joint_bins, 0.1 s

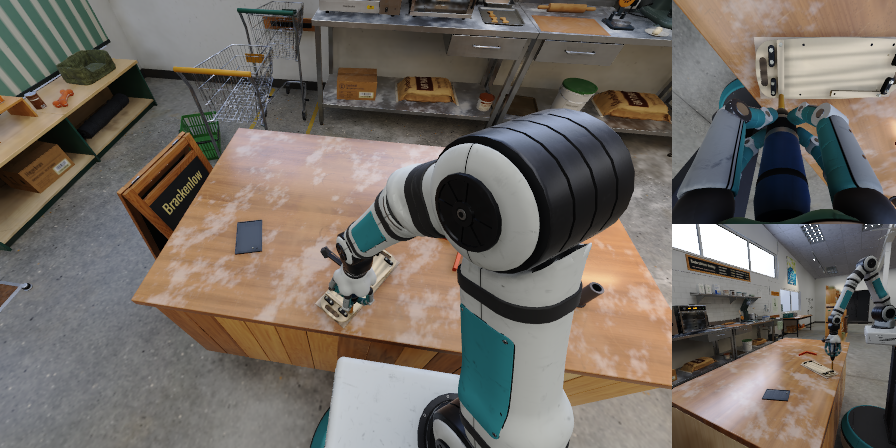R joints -34 20 135 -4 25 125, 370 202 146, 3 -2 -100, 5 -100 2, 28, tips 0 -26 145, 21 -8 145, 12 15 146, -12 17 146, -23 -8 146. Torso joints 720. Base. Camera 16 199 900, 62 9 -78, 15 -99 0

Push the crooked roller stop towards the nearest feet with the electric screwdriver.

128 127 128 128 129 128 21 128 128 127 128 128 128 128 128 128 128 128 128 128 127 127 128 128 128 128
